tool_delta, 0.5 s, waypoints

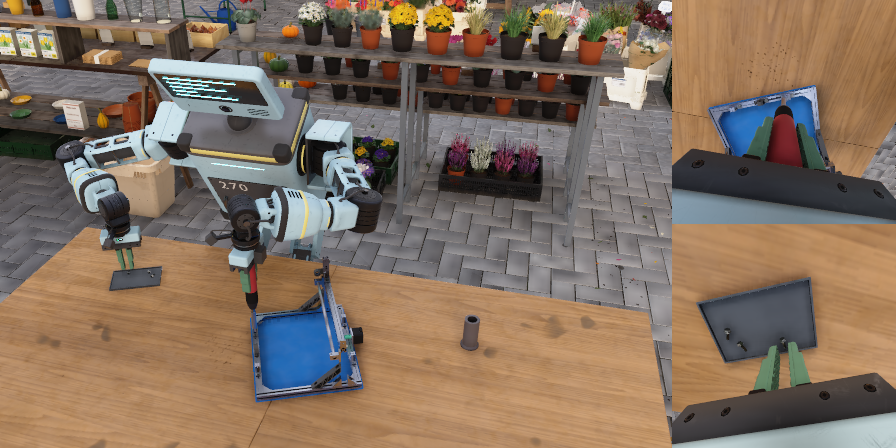R -657 1156 1643, 0 100 0, -98 1 -18, 14. L -233 991 1324, -2 100 5, 27 -4 96, 31. Base. Camera 1190, -1 53 85, 100 2 0

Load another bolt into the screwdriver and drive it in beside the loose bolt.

R500500500 L500498505500500500469
